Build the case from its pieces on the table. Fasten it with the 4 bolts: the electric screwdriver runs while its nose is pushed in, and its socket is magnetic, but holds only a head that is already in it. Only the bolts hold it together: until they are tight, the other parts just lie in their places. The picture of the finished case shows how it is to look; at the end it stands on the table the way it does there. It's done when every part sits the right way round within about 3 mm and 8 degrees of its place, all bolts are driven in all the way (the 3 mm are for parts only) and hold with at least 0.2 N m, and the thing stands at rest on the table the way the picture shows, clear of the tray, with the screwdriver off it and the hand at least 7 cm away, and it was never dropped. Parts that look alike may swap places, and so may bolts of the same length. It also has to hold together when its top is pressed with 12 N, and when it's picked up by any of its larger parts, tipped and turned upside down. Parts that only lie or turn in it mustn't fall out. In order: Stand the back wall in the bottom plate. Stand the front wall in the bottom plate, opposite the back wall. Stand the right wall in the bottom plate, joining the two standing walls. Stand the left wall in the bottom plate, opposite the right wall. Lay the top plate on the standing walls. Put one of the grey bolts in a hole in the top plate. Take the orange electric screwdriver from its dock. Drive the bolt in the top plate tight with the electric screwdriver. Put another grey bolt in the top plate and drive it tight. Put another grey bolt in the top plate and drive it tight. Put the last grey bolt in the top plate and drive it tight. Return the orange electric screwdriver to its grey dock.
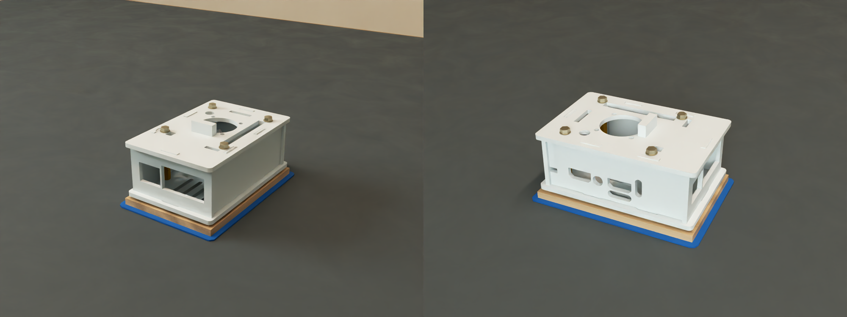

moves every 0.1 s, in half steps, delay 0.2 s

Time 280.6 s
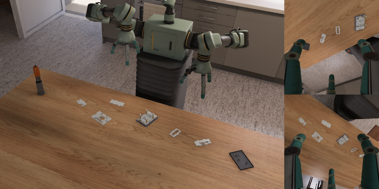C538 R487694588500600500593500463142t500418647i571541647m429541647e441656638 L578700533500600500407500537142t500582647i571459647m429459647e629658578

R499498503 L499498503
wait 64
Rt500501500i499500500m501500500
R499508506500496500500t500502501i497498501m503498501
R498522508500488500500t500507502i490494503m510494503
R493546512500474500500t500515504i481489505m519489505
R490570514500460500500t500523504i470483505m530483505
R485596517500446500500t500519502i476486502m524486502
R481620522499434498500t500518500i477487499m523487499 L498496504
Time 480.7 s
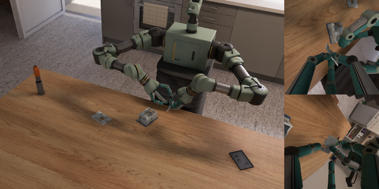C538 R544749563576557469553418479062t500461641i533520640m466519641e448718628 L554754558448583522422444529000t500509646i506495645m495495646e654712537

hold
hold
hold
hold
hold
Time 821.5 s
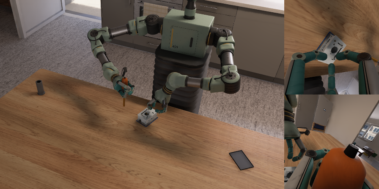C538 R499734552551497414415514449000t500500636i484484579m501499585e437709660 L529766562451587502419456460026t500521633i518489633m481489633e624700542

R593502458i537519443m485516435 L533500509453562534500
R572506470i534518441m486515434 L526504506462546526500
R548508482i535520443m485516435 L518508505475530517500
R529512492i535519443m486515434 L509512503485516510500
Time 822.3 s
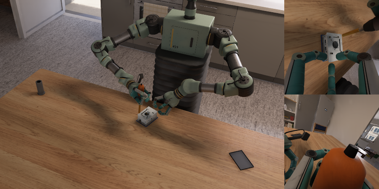C538 R517737543551497414415514449000t500500636i484484579m501499585e444718646 L534768563433575501426434512026t500521633i518489633m481489633e638704544

Ri535519443m485516435
Rm486515434
Ri537519443m485516435
Ri534518441m486515434
Ri535520443m485516435
Ri535519443m486515434
Rm485516435
Ri537519443m486515434
R505502504i534518441m485516435
R508508504502500499500i535520443m486515434
R508512504i535519443m485515435 L502498503
R505510504m486515434
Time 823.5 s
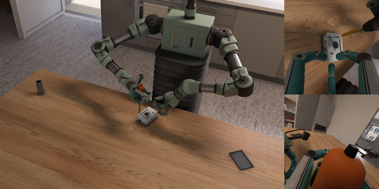C538 R517737543551497414415514449000t500500636i484484579m501499585e444718646 L534768563433575501426434512026t500521633i518489633m481489633e638704544

R502508503i537519443m485515435
R502506503i534518441m486515434
R502504503i535520443m485515435
Ri535519443m486515434
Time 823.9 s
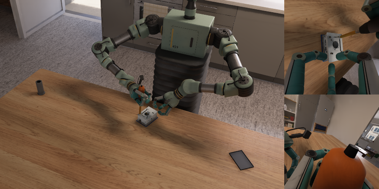C538 R518739544551497414415515449000t500500636i484484579m501499585e444720646 L534768563433575501426434512026t500521633i518489633m481489633e638704544

Rm485515435
Ri537519443m486515434
Ri534518441m485515435
Ri535520443m486515434
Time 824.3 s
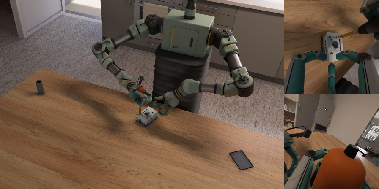C538 R518740544551497414415515449000t500500636i484484579m501499585e445720646 L534768563433575501426434512026t500521633i518489633m481489633e638704544

Ri535519443m485516435
Rm486515434
Ri536519443m485516435
Ri534518441m486515434
Ri535520443m485516435
Ri535519443m486515434
Ri535518442m485516435
Ri537519442m486515434
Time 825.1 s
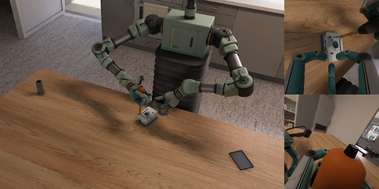C538 R518740544551497414415515449001t500500636i484484579m501499585e444720646 L534768563433575501426434512026t500521633i518489633m481489633e638704544

Ri534518440m485516435
Rm486515434
Ri535520443m485516435
Ri535519443m486515434
Rm485516435
Ri536519442m486515434
Ri537519443m485516435
Ri535519442m486515434
Ri535519443m485516435
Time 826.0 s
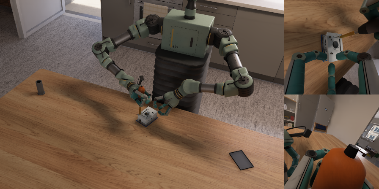C538 R518740544551497414415515449001t500500636i484484579m501499585e444720646 L534768563433575501426434512026t500521633i518489633m481489633e638704544

Ri535520443m486515434
Ri535519443m485516435
Ri536519442m486515434
Ri534518441m485516435
Ri535520443m486515434
Ri535519442m485516435
Ri535518442m486515434
Ri536519442m485516435
Rm486515434
Ri534518440m485516435
Ri534518441m486515434
R503494501i535520443m485516435
R504490499i535519443m486515434
R509488499m485516435
R511488498i537519443m486515434
R511490498i534518441m485516435
R509494496m486515434
R508494494i535520443m485515435
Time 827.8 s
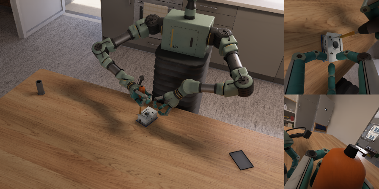C538 R519739543551497414415515449000t500500636i484484579m501499585e445720645 L534768563434575501426434512026t500521633i518489633m481489633e638704544

R508496494i535518442m486515434
R508496494i537519442m485515435
R509496496i534518441m486515434
R509496496m485515435
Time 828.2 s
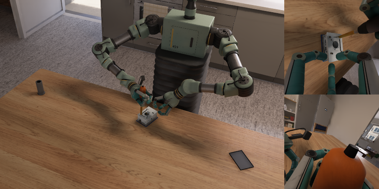C538 R520739543551497414415515449000t500500636i484484579m501499585e445720644 L534768563433575501426434512026t500521633i518489633m481489633e638704544

R511496498i535520443m486515434
R511496498i535518442m485515435
R511496498i537519442m486515434
R508496497i534518441m485515435
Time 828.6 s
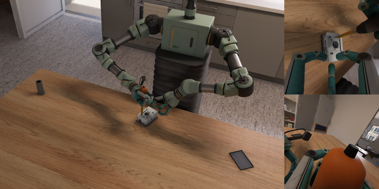C538 R521739542551497414415515449000t500500636i484484579m501499585e446720642 L534768563433575501426434512026t500521633i518489633m481489633e638704544

R508494497m486515434
R506490498i535520443m485515435
R506486498i535518442m486515434
R506484498i537519442m485515435
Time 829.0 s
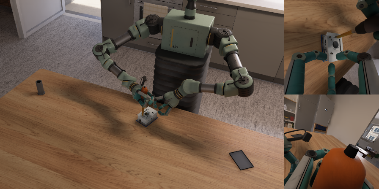C538 R522739541551497414415515449000t500500636i484484579m501499585e446720641 L534768563433575501426434512026t500521633i518489633m481489633e638704544

R506484498i534518441m486515434
R504486499m485515435
R504488499i535520443m486515434
Ri535518442m485515435
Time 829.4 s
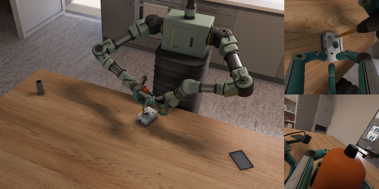C538 R523737540551497414415515449000t500500636i484484579m501499585e446719640 L534768563433575501426434512026t500521633i518489633m481489633e638704544

Ri537519442m486515434
R502496503i534518441m485515435
Rm486515434
Ri535520443m485516435
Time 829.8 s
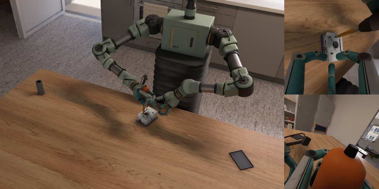C538 R523736540551497414415515449000t500500636i484484579m501499585e446719640 L534768563433575501426434512026t500521633i518489633m481489633e638704544

Ri535518442m486515434
Ri537519442m485516435
Ri534518441m486515434
Ri537519443m485516435
Ri535519442m486515434
Ri535519443m485516435
Rm486515434
Ri536519442m485516435
Rm486515434
Ri534518441m485516435
Ri535520443m486515434
Rm485516435
Ri535519443m486515434
Ri537519442m485515435
Rm486515434
Ri534518441m485515435
Ri535519442m486515434
Ri535518442m485515435
Ri537519442m486515434
Rm485515435
Ri534518441m486515434
Ri535519442m485515435
Ri535518442m486515434
Ri537519442m485515435
Rm486515434
Ri534518441m485515435
Ri535519442m486515434
R501504502i535518442m485515435
R500510500i537519442m486515434
R500512500m485515435
R500510500i537519443m486515434
Ri535519442m485516435
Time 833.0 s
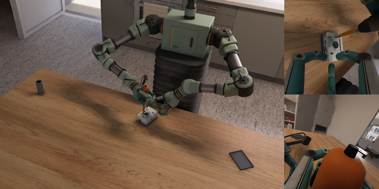C538 R523737540551497414415515449000t500500636i484484578m501499585e446720640 L534768563433575501426434512026t500521633i518489633m481489633e638704544

R503504501i535519443m486515434
R503504501m485516435
R503504501i536519442m486515434
R501506502m485516435
